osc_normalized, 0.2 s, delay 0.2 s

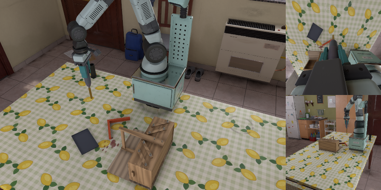R 276 -283 1089, 0 0 -100, -97 -26 0, 32. Camera 1009 379 1735, -69 -33 -64, -42 91 -2

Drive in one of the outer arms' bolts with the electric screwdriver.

[0.197, 0.187, 0.030, 0.000, 0.000, 0.000, 0.62]
